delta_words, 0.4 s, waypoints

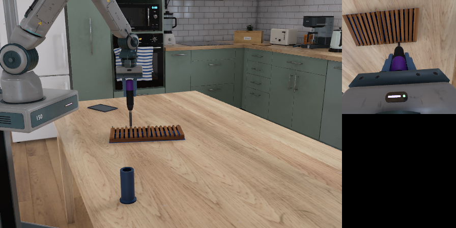R -179 335 1546, -1 100 1, -99 0 -13, 31. Base. Camera 513, 0 27 96, 100 0 0

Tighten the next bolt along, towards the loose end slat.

R down 4 tipaway 0 close 10
